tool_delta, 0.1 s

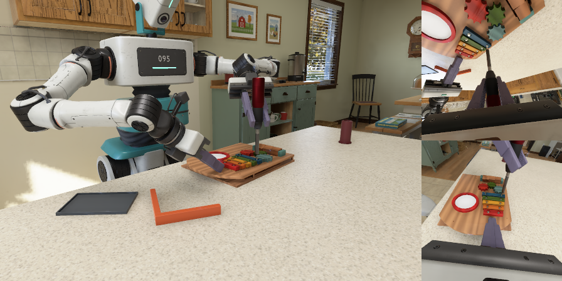R 15 243 677, 59 64 50, 65 0 -76, 0. L 130 130 719, 7 58 -81, 100 0 9, 29. Base. Camera 283, 0 25 97, 100 2 0

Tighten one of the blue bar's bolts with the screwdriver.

R498499502500499500501 L505500502500500500471 B500500500
